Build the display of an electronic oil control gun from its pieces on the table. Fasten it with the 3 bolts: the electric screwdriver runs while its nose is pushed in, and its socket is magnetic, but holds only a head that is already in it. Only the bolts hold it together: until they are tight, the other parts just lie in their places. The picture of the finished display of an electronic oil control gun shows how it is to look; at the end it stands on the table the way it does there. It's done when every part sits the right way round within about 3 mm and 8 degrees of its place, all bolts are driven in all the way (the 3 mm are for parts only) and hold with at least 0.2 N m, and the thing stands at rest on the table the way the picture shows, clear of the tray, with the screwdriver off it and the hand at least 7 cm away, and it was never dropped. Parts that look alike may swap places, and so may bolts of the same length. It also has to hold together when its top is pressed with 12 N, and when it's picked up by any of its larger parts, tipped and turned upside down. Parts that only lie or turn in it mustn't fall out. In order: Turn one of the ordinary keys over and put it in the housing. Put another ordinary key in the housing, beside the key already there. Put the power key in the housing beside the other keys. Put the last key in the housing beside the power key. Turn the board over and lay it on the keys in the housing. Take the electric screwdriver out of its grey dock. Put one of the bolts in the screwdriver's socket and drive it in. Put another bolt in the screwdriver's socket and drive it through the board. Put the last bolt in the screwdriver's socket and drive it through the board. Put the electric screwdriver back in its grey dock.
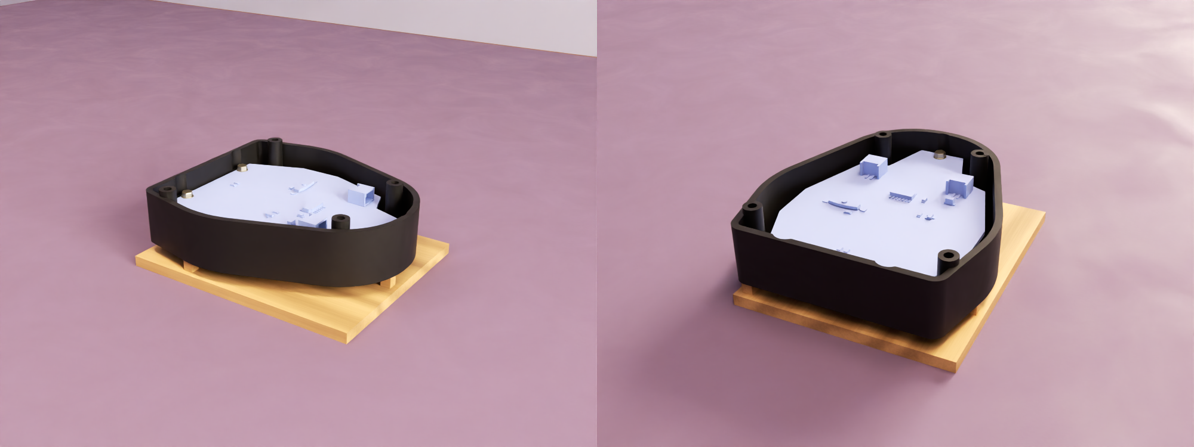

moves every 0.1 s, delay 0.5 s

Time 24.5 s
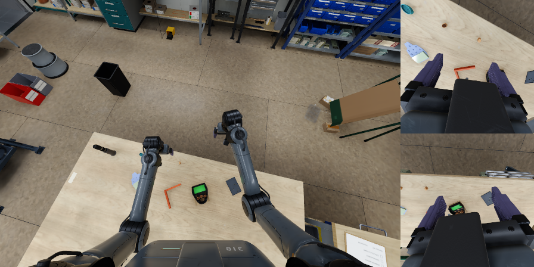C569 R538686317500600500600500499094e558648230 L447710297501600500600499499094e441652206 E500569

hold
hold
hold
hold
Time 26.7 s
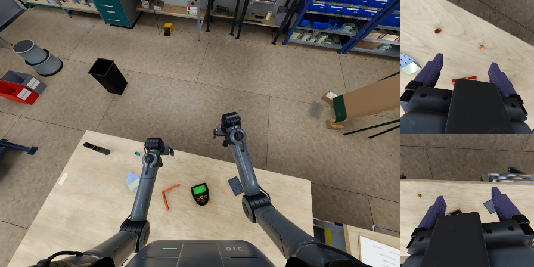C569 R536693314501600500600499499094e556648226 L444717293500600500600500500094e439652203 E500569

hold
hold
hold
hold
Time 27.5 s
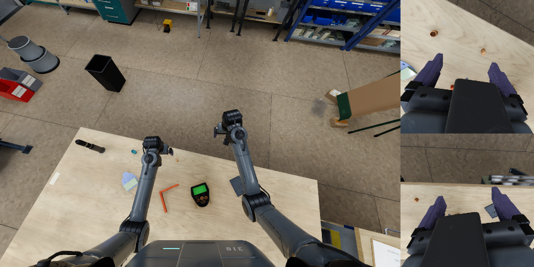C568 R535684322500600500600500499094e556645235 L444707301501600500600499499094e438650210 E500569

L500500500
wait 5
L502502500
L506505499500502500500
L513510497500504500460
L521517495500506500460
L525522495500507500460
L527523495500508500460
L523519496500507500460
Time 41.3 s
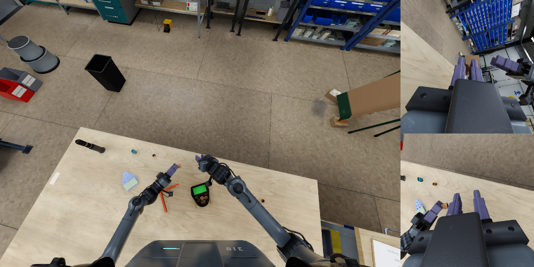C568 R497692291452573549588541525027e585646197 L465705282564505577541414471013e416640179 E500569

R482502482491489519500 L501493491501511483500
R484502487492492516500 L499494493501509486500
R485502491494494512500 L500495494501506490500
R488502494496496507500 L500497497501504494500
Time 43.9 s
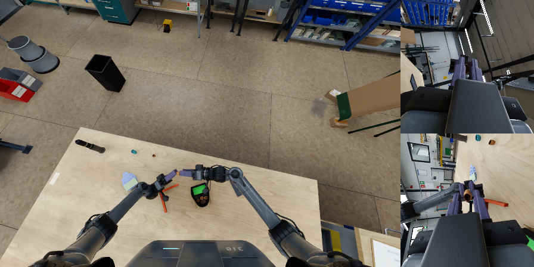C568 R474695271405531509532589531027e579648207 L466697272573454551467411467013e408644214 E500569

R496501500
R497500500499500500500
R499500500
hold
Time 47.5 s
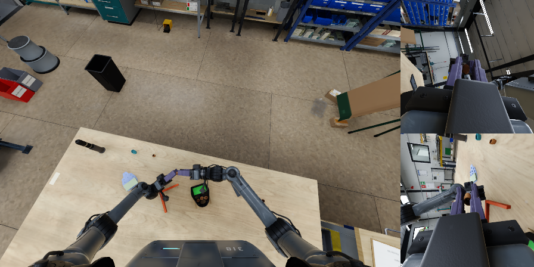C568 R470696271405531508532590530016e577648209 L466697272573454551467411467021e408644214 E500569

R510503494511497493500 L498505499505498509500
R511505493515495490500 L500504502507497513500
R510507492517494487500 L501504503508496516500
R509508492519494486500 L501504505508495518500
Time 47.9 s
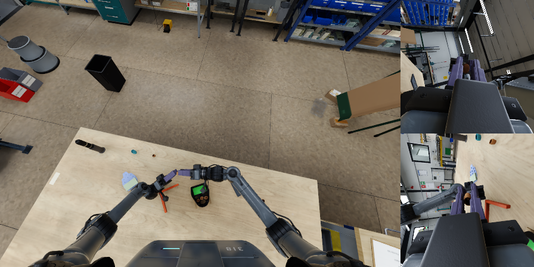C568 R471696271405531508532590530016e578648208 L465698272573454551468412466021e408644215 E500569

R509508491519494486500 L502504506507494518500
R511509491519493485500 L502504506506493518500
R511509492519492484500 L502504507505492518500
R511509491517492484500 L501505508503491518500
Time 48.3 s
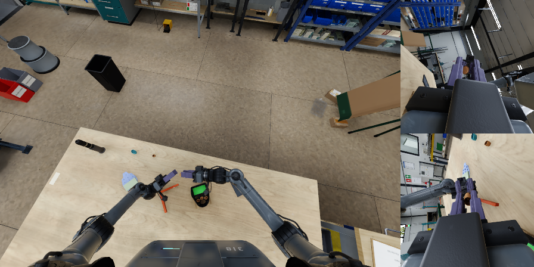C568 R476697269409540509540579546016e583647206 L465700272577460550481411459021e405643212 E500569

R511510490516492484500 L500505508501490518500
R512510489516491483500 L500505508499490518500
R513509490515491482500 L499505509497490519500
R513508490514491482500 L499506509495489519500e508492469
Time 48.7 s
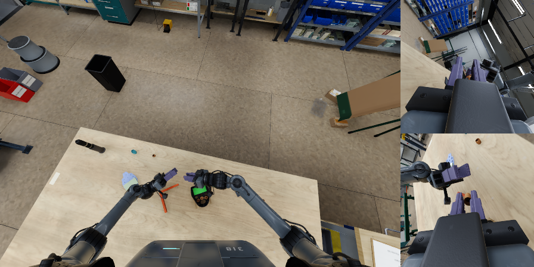C568 R480701265419556515548552570016e589645203 L465701274581476553509415448021e402641202 E500569

R514509488512490482500 L499506509492489519500
R514510487510489482500 L499506508489489519500
R514509489508489482500 L498507508487490518500
R514508489506489482500 L498507507485491517500
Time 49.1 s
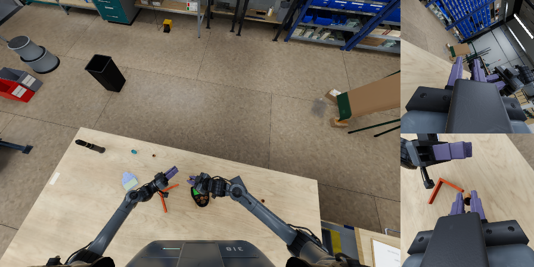C568 R485705261430569520548524585016e593643200 L466703278578494563536422448021e405639187 E500569

R512508489504489483500 L498507506483492517500
R512508489502490485500 L498507504482493517500
R512508489500490486500 L498507504481495516500
R511508490499490486500 L499506503480496515500
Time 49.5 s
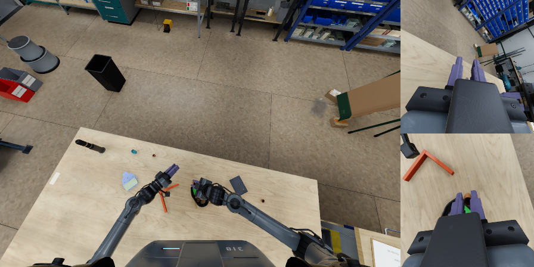C568 R491709256448581525536494593016e596642200 L465706282565522573564433463021e409636175 E500569

R510507491498490487500 L498505502479496514500
R510506490496490489500 L499505501478497513500
R509505489495490490500 L498505500478499513500
R509506489494490490500 L498504499477500512500
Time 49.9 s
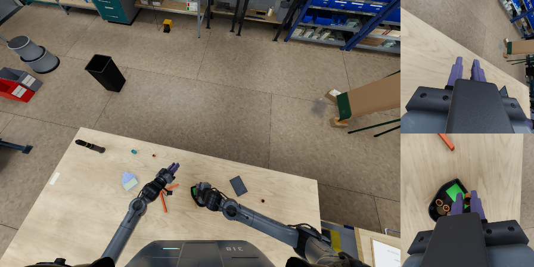C568 R497713250468592524514479597016e597642205 L464709285542558570586449490021e414636171 E500569

R508506490494491491500 L497504499477501511500
R508506491494492492500 L498503499478501510500
R507507492494492493500 L499503499480501509500
R505510494495494494500 L499502499484502507500
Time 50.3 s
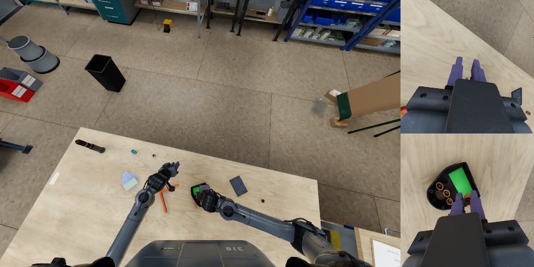C568 R502716246483597517494481598016e595643208 L463712286524584549595469508021e420641177 E500569

R503514496497496497500 L499501499489502505500
R502517498498498498500 L500500499494501503500
R501516499
R499513500
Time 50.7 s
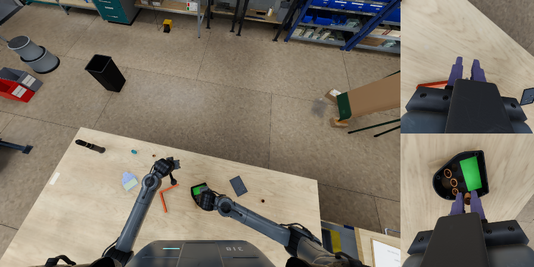C568 R506719241495600507479492597016e590645203 L463713285508598518598489514021e429647191 E500569

R500509500
R501506500
hold
hold
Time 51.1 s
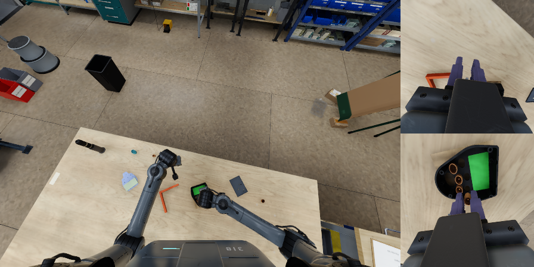C568 R508725239501600501472499596016e586646201 L462713285501600501599499513021e436649199 E500569

hold
hold
hold
hold
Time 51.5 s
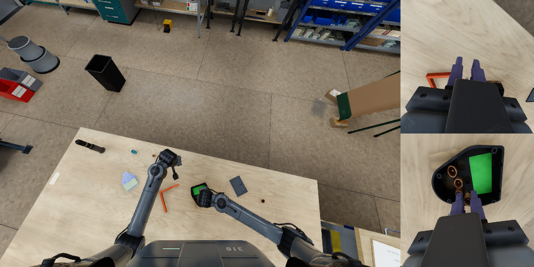C568 R508729239501600501472499596016e585646203 L462713285500600501599500513021e436649199 E500569

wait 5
R500503500
R500505500500500501500
R500506500
R501506500
R500505500
R500504500
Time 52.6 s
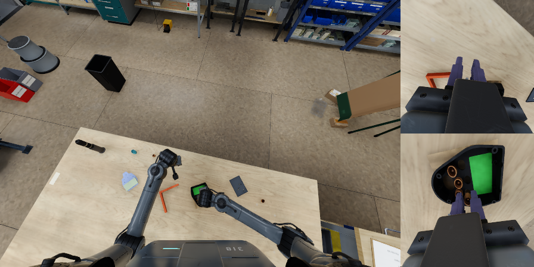C568 R508729239501600501472499596016e585646203 L462713285500600501599500513021e436649199 E500569

R499502500
R499501500
hold
hold
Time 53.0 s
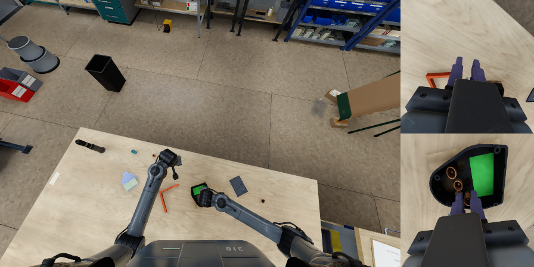C568 R508732239500600501472499596016e585646203 L462713285500600501599499513021e436649199 E500569

R500500499
R501500499
hold
R501501500
hold
R500501501
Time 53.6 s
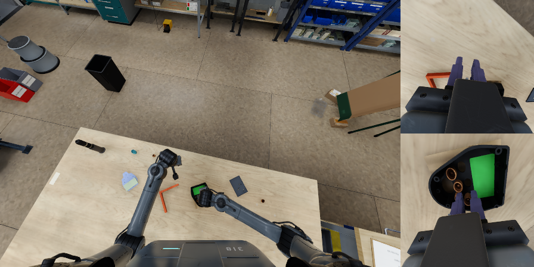C568 R508733239500600501472499596016e585646204 L462713285500600501599499513021e436649199 E500569

R500500501
hold
R499500500
hold
R500500500
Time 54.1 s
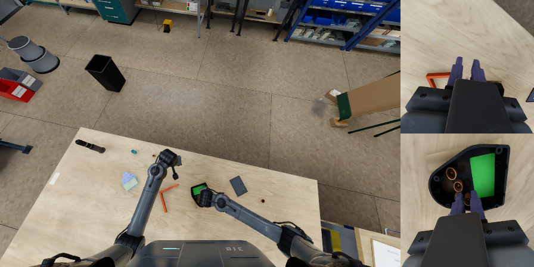C568 R508733239500600501472499596016e585646204 L462713285500600501599500513021e436649199 E500569

hold
hold
hold
hold
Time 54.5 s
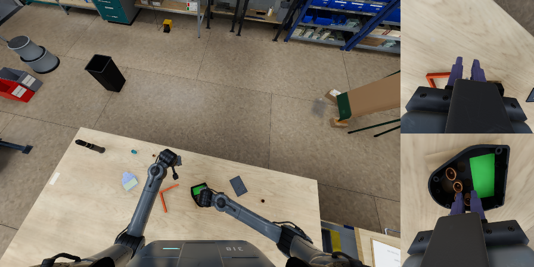C568 R508733239500600501472499596016e585646204 L462713285500600501599499513021e436649199 E500569

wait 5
R500501500
hold
R500501500
R500501500
hold
R500500500500500500515
R500500500500500500505
hold
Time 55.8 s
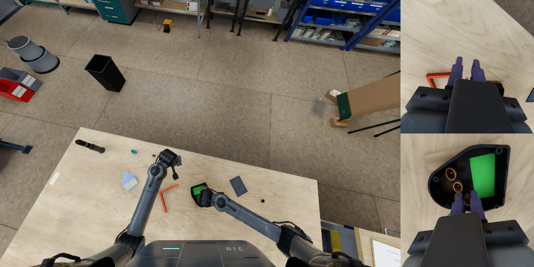C568 R508733239500600501472499596016e585646204 L462713285500600501599500513021e436649199 E500569

hold
hold
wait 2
R500498500
R500496500
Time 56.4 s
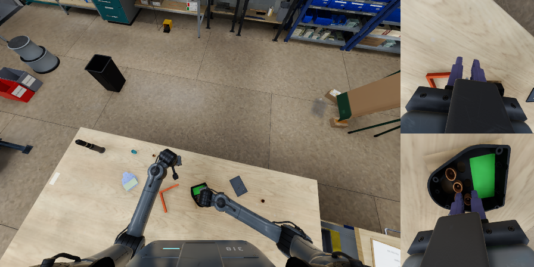C568 R508734239500600501472499596026e585646204 L462713285500600501599499513021e436649199 E500569

R500491500
R500486500
R500484500
R500483499
R500486499
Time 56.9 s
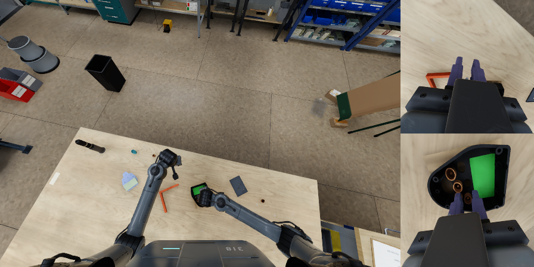C568 R508733239500600501472499596021e585646204 L462713285500600501599500513021e436649199 E500569

R500492500
R500496500
hold
R500500500
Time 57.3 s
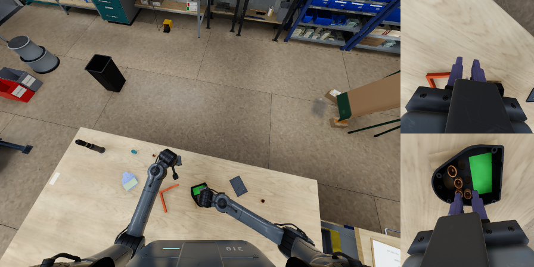C568 R508728239500600501472499596021e586646202 L462713285500600501599499513021e436649199 E500569

hold
hold
hold
hold
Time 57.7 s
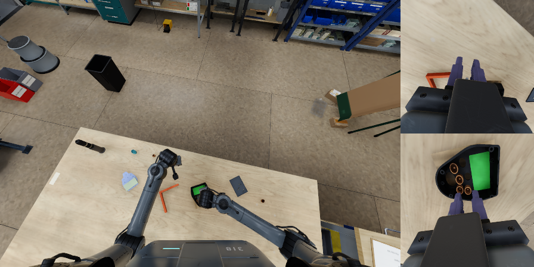C568 R508724239500600501472499596021e586646200 L462713285500600501599499513021e436649199 E500569

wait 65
L497499500500502500500
L492498500500504500505
L484497500499509500500
L476495501499515500500
L469494503500520500500
L464495504501523500500
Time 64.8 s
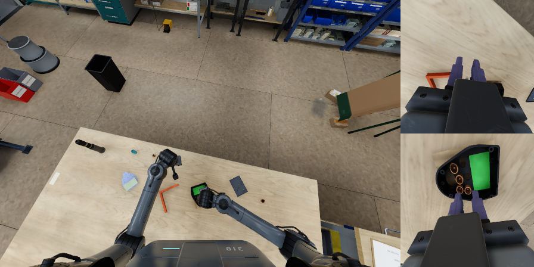C568 R508724239500600501472499596021e586646200 L462713285500600501599499513021e436649199 E500569

L463498506500524500500
L464502509500525501500
L466506513500525501500
L466510515500525500500
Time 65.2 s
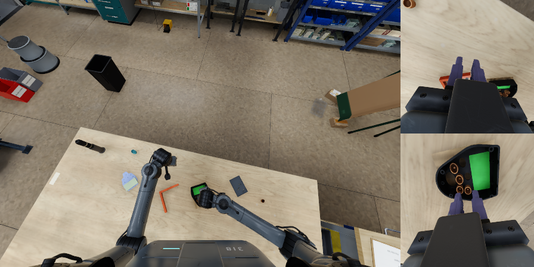C568 R508724239500600501472499596021e586646200 L456712285501600500600499499021e438649198 E500569

L469514518500525500500
L471518520500525500500
L473522522500524500500
L477524522500521500500
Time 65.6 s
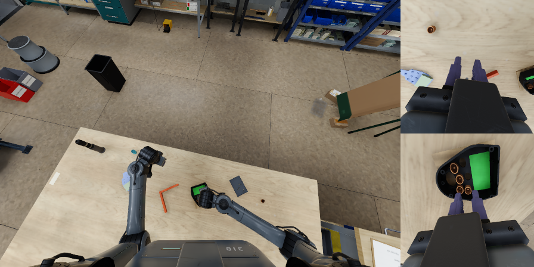C568 R508724239500600501472499596021e586646200 L438711288501600500591500458026e441649200 E500569

L482523517500516501500
L488520512500511500500
L494515506501506500500
L498509502501502500500
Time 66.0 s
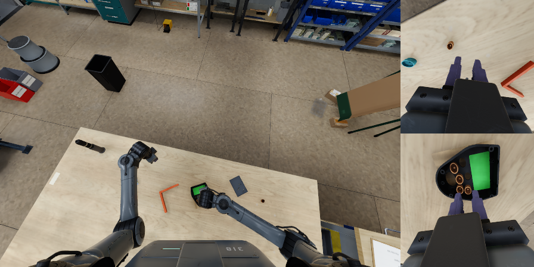C568 R508724239500600501472499596021e586646200 L424719297501600500568499427026e434650211 E500569

L500504500
hold
hold
hold
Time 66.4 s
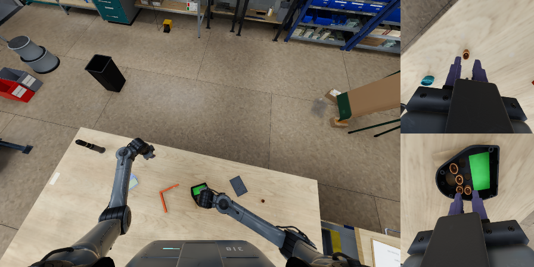C568 R508724239500600501472499596021e586646200 L418728304501600499550499414026e420647222 E500569

hold
hold
hold
hold
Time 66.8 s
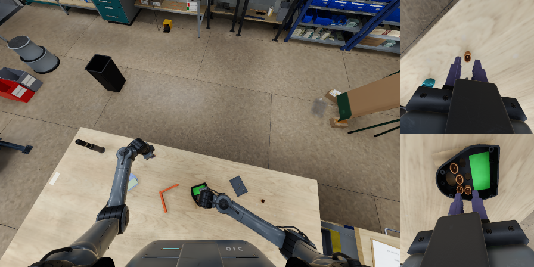C568 R508724239500600501472499596021e586646200 L417730304501600500550500413026e418646223 E500569

L500502499
L501505499
L501508500
L500511500
L500511500
L500510499
L500507500
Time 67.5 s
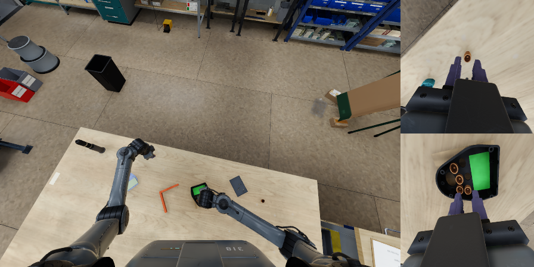C568 R508724239500600501472499596021e586646200 L417730304501600500550500413026e418646223 E500569

L500505500
hold
hold
L500500500500500500483
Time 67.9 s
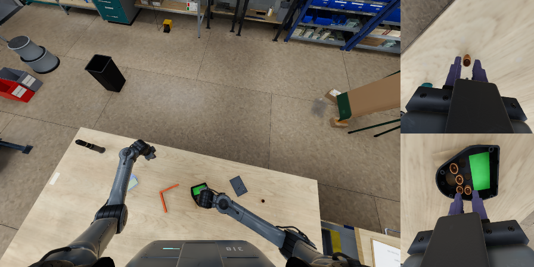C568 R508724239500600501472499596021e586646200 L418735304501600500550499413026e417646224 E500569

hold
hold
hold
hold
hold
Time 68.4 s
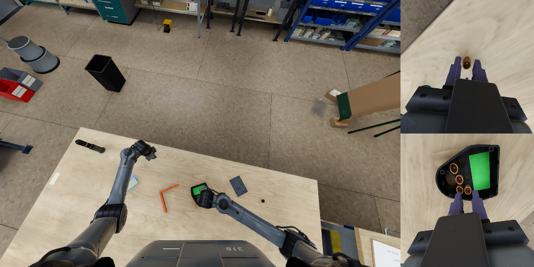C568 R508724239500600501472499596021e586646200 L418737304501600500550499413026e416645225 E500569

L500499500
L500496500
L500491500
L500483500
L500477500
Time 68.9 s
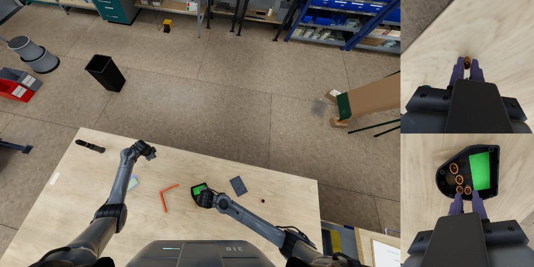C568 R508724239500600501472499596021e586646200 L418737304501600500550500413016e416645225 E500569

L500475500
L500476500
L500482500
L500489500
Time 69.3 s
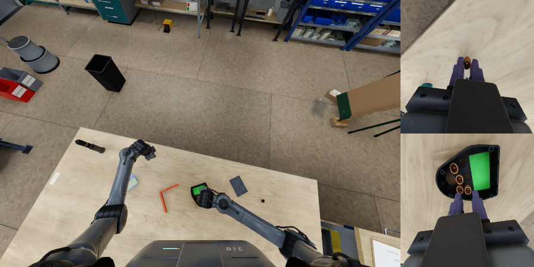C568 R508724239500600501472499596021e586646200 L417734304501600500550500413016e417646224 E500569

L500495500
hold
L500500500
hold
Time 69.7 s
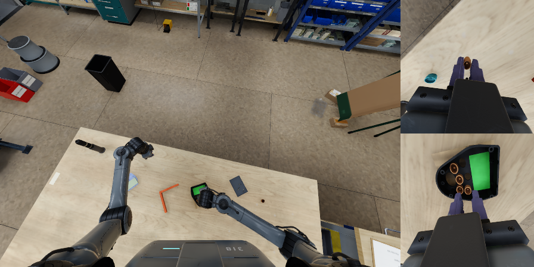C568 R508724239500600501472499596021e586646200 L417723304501600500550500413016e421647222 E500569

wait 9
R500500501 L502500499500501500500
R501500502 L506499496501501500500
R504499504 L514499490502501500500
R506499507 L522500484503502500500
R508499510 L530501479504502500500
R509499513 L534500475504503499500
